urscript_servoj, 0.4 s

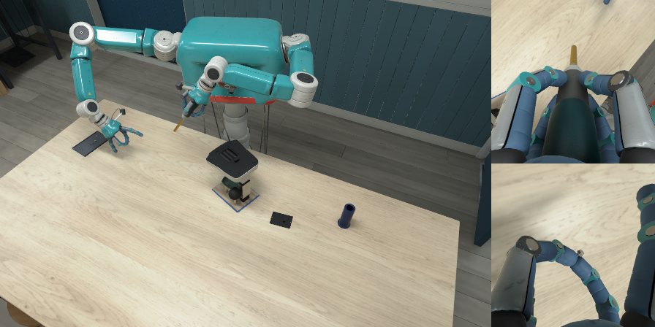R joints 61 100 -99 106 -42 47 154, 314 -436 90, 0 53 -85, 98 16 10, 0, tips 0 -4 111, 77 0 121, 0 6 111, -77 0 121. L joints 93 24 -62 104 -90 67 -10, 346 -123 318, 1 -56 -83, -34 -78 52, 22, tips 0 17 123, 17 0 123, 0 -19 122, -19 0 122. Torso joints 443. Base. Camera 1287 197 1079, -67 -8 -74, -10 99 -1
servoj([1.0671, 1.7515, -1.7259, 1.8588, -0.7297, 0.8149, 2.6937]) # right
rq_move(255) # right
set_thumb([0.000, -0.004, 0.111]) # right
set_index([0.077, 0.000, 0.121]) # right
set_middle([0.000, 0.006, 0.111]) # right
set_ring([-0.077, 0.000, 0.121]) # right
servoj([1.6153, 0.4218, -1.0763, 1.8117, -1.5678, 1.1660, -0.1829]) # left
rq_move(210) # left
set_thumb([0.000, 0.017, 0.123]) # left
set_index([0.017, 0.000, 0.123]) # left
set_middle([0.000, -0.019, 0.122]) # left
set_ring([-0.019, 0.000, 0.122]) # left
set_torso([0.443])
set_base([0.000, 0.000, 0.0000])

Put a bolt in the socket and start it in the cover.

servoj([1.0500, 1.6295, -1.6559, 1.9538, -0.5614, 0.7282, 2.7005]) # right
set_thumb([0.000, -0.001, 0.109]) # right
set_index([0.083, 0.000, 0.118]) # right
set_middle([0.000, 0.000, 0.107]) # right
set_ring([-0.083, 0.000, 0.118]) # right
servoj([1.6154, 0.4229, -1.0753, 1.8123, -1.5665, 1.1665, -0.1832]) # left
rq_move(240) # left
set_thumb([0.002, -0.007, 0.109]) # left
set_index([-0.017, 0.002, 0.098]) # left
set_middle([0.007, 0.012, 0.101]) # left
set_ring([0.009, 0.002, 0.104]) # left
set_base([0.000, 0.000, 0.0001])
